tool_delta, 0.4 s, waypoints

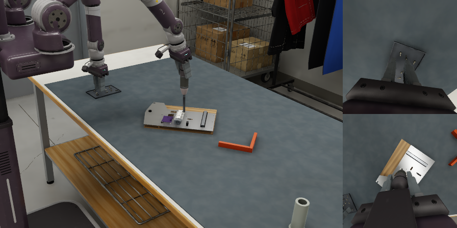R 72 636 1646, 26 95 17, 56 0 -83, 39. L -330 808 1867, 3 100 4, -75 0 66, 24. Base. Camera 845, 1 45 89, 100 -2 0

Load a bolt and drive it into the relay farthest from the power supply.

R502501500500498500490 L500500500 B500500500
